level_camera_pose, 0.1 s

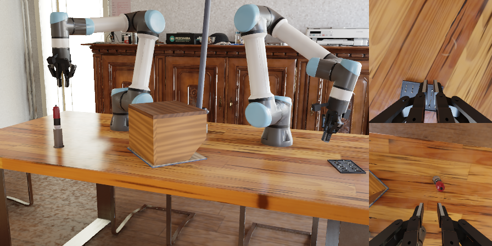R -541 189 1677, 0 100 0, -97 0 23, 27. L 560 367 1427, -23 97 2, -12 -5 99, 11. Camera 491, 0 22 98, 100 0 0
R365547669500600500403500523027 L640592607477597502488495599011

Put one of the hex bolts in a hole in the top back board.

L649595604479598501500499600011
